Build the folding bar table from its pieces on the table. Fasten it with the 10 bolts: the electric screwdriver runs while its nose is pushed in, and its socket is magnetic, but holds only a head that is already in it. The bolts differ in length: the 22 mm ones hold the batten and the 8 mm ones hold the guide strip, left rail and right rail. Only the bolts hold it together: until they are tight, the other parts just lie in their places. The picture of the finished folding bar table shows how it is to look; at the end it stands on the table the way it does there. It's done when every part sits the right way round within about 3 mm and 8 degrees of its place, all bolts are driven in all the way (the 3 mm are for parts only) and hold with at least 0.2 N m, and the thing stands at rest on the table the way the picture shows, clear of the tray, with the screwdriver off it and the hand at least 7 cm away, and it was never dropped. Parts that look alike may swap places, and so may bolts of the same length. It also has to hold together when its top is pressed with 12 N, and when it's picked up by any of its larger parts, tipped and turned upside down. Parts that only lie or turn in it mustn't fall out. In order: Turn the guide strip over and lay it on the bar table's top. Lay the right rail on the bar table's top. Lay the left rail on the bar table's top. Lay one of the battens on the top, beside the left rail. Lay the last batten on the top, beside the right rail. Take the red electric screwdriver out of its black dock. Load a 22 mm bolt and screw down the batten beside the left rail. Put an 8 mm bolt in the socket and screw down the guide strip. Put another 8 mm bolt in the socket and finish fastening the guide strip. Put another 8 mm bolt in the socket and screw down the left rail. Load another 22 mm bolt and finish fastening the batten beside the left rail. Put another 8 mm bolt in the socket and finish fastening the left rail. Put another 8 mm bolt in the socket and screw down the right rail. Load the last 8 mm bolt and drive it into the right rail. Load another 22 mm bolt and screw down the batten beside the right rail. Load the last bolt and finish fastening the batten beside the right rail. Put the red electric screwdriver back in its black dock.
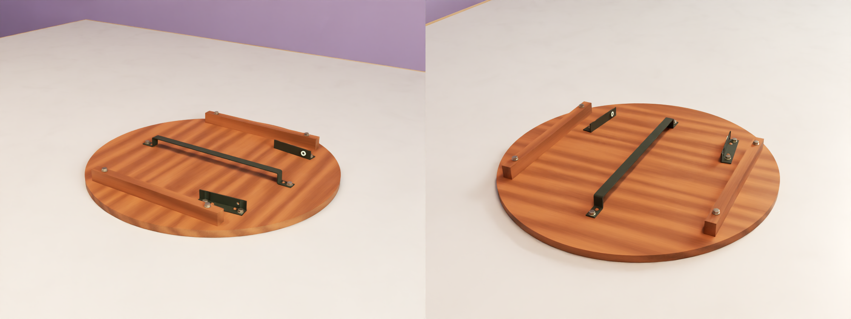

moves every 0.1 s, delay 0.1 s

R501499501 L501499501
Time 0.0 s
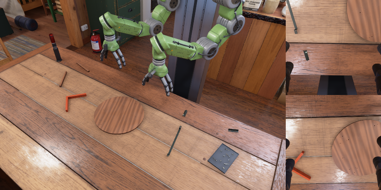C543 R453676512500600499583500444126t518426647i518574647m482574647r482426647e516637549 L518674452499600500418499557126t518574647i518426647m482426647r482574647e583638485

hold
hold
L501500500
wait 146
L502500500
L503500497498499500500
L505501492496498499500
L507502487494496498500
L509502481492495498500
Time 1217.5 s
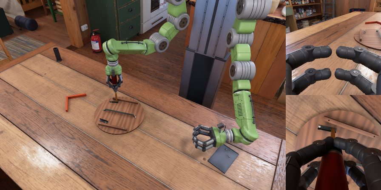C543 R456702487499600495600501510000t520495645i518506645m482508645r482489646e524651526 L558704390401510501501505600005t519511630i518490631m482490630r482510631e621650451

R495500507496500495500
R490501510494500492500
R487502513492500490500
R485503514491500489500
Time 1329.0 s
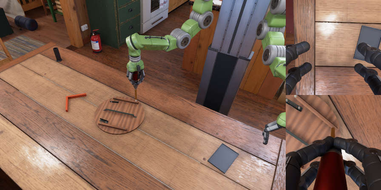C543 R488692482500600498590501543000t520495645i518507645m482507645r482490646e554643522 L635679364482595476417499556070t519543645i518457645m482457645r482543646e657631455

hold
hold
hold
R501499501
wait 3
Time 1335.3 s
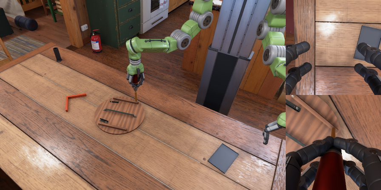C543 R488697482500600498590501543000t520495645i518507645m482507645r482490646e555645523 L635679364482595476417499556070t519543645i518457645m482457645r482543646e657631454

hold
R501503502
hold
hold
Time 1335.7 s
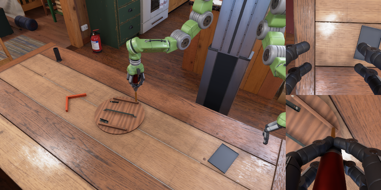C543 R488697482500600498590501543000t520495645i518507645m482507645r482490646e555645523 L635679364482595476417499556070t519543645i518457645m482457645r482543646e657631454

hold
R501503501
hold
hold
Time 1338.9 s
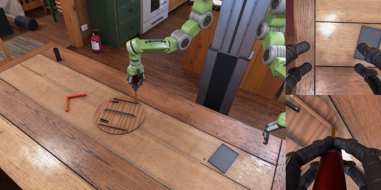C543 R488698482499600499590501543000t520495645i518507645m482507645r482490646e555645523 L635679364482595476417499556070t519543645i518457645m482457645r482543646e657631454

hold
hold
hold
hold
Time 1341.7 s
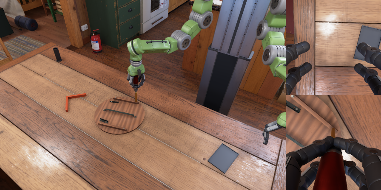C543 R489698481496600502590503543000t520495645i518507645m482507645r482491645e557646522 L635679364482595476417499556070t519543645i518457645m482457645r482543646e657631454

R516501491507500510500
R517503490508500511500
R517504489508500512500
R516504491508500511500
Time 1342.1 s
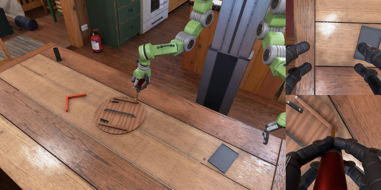C543 R494698478482598511589511544000t520495645i518507645m482507645r482490646e562648522 L635678364482595476417499556070t519543645i518457645m482457645r482543646e657631454

R514504492507500509500
R510502494505500507500
R507500496504500505500
R505496498502500503500 L501499501
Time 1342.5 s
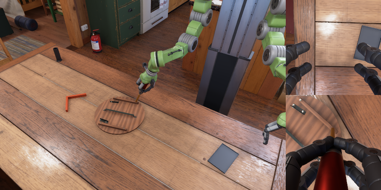C543 R499700475470593521587518545000t520495645i518507645m482507645r482490646e567650522 L635679364482595476417499556070t519543645i518457645m482457645r482543646e657631454

R503492499t498509496
R502490500
R501490501
R500491501e498502497
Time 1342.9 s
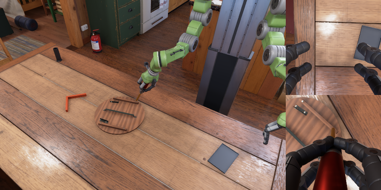C543 R500697474469592521587519545000t520495645i518507645m482507645r482490646e567649522 L635678364482595476417499556070t519543645i518457645m482457645r482543646e657631454

R500492501
R500494501
hold
hold
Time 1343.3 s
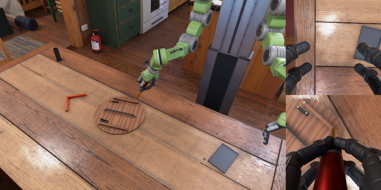C543 R500694474469593521587519545000t520495645i518507645m482507645r482490646e567649521 L635678364482595476417499556070t519543645i518457645m482457645r482543646e657631454

hold
hold
R501499500500500501500
hold
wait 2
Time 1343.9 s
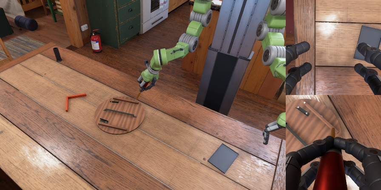C543 R500695474468592522587520545000t520495645i518507645m482507645r482490646e567649521 L635679364482595476417499556070t519543645i518457645m482457645r482543646e657631454

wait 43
R500498501
R500494501
R500488502
R501479502
R501471501
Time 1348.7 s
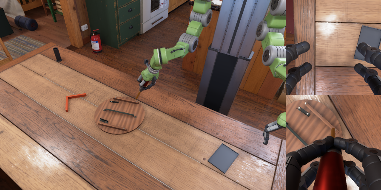C543 R500693474468592522587520545000t520495645i518507645m482507645r482490646e567649521 L635679364482595476417499556070t519543645i518457645m482457645r482543646e657631454

R501473501
R500480501
R500489501
hold
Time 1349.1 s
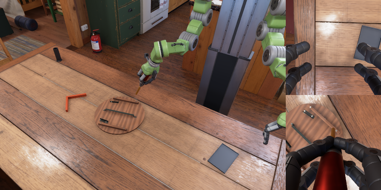C543 R500683475468592521587520545000t520495645i518507645m482507645r482490646e566646520 L635679364482595476417499556070t519543645i518457645m482457645r482543646e657631454

hold
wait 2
R501498501
hold
hold
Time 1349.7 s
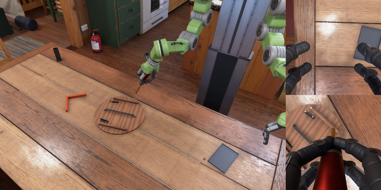C543 R500682475468592522587520545000t520495645i518507645m482507645r482490646e566645520 L635679364482595476417499556070t519543645i518457645m482457645r482543646e657631454

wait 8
B499498500
B499494500
B498488500
B497482500
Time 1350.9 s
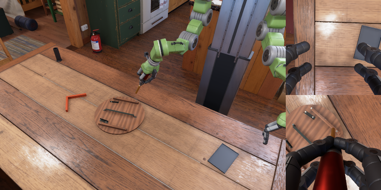C543 R499682475468592522587520545000t520495645i518507645m482507645r482490646e565645521 L635679365482595476417499556070t519543645i518457645m482457645r482543646e656631455

B496477500
B496472500
B495467500
B494462501
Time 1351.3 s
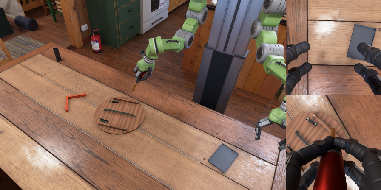C543 R493682481468592522587520545000t520495645i518507645m482507645r482490646e559645527 L628679371482595476417499556070t519543645i518457645m482457645r482543646e650631461

B493458501
B492453500
B491449500
B491445500
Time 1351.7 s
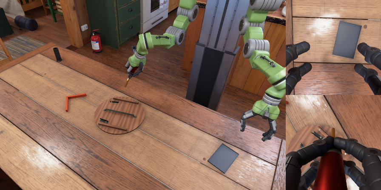C543 R480682493468592522587520545000t520495645i518507645m482507645r482490646e546645539 L616679383482595476417499556070t519543645i518457645m482457645r482543646e637631473

B491442501
B490439501
B489436501
B489433500
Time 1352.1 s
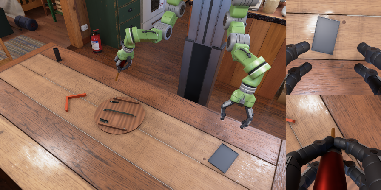C543 R460682512468592522587520545000t520495645i518507645m482507645r482490646e524645560 L596679402482595476417499556070t519543645i518457645m482457645r482543646e615631495

B489431500
B488430500
B488429501
B488428501
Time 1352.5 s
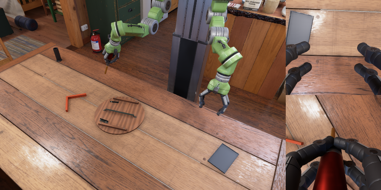C543 R442682529468592521587520545000t520495645i518507645m482507645r482490646e508645575 L578679419482595476417499556070t519543645i518457645m482457645r482543646e599631510

B488427501
B488426500
B488427500
B488427500
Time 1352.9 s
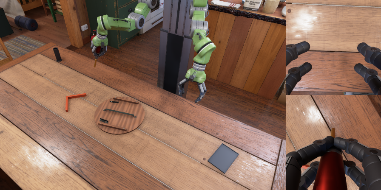C543 R420682550468592521587520546000t520495645i518507645m482507645r482490646e486645596 L556679440482595476417499556070t519543645i518457645m482457645r482543646e577631531

B488429501
B489431501
B489432500
B489434500
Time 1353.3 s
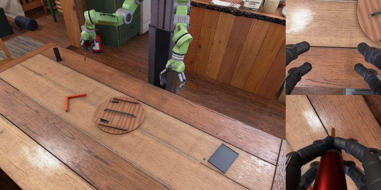C543 R398682570468592521587520546000t520495645i518507645m482507645r482490646e464645616 L534678461482595475417499556070t519543645i518457645m482457645r482543646e556631551

B489438500
B490441501
B491443501
B491447501
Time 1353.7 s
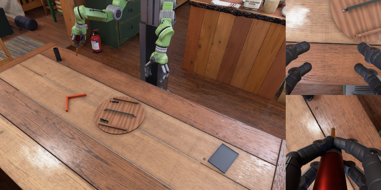C543 R379682589468592521587520546000t520495645i518507645m482507645r482490646e445645634 L515678479482595475417499556070t519543645i518457645m482457645r482543646e536631570

B492451500
B493456500
B494460500
B494465500
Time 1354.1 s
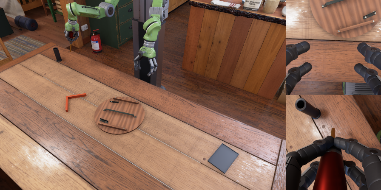C543 R363682603468592521587520546000t520495645i518507645m482507645r482490646e430645648 L500678494482595475417499556070t519543645i518457645m482457645r482543646e521631584

B495469500
B496474500
B496480500
B497485500
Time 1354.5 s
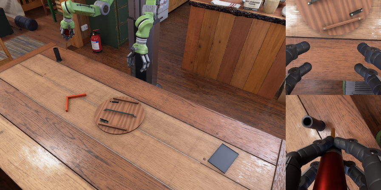C543 R354682612468592521587520546000t520495645i518507645m482507645r482490646e420645658 L490678503482595475417499556070t519543645i518457645m482457645r482543646e511631593

B498490500
hold
hold
hold
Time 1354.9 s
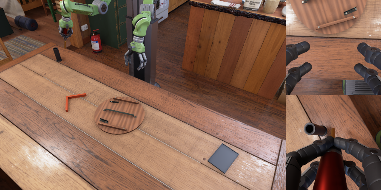C543 R350682615468592521587520546000t520495645i518507645m482507645r482490646e417645661 L487678506482595475417499556070t519543645i518457645m482457645r482543646e508631596

hold
hold
hold
hold
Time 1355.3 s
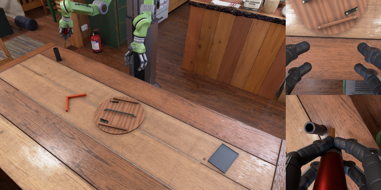C543 R351682615468592521587520546000t520495645i518507645m482507645r482490646e417645661 L488679506482595476417499556070t519543645i518457645m482457645r482543646e508631596

hold
hold
hold
hold
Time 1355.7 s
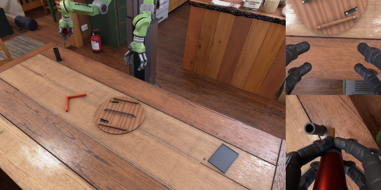C543 R351682615468592521587520546000t520495645i518507645m482507645r482490646e417645661 L487678506482595475417499556070t519543645i518457645m482457645r482543646e508631596

hold
hold
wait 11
R500499502500501500500
R499499503500503500500
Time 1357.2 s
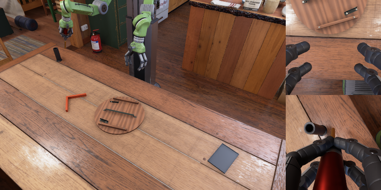C543 R351682615468592521587520546000t520495645i518507645m482507645r482490646e417645661 L487679506482595475417499556070t519543645i518457645m482457645r482543646e508631596

R497498506499506500500
R495499509499509499500
R493499512499513499500
R491499513499516499500
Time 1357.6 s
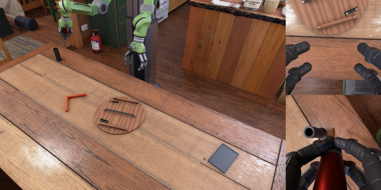C543 R350682617470593523590519539000t520495645i518507645m482507645r482490646e416644661 L487679506482595475417499556070t519543645i518457645m482457645r482543646e508631596

R489499515499518499500
R489499515499519499500
R489499515499520499500
R489498514499520499500
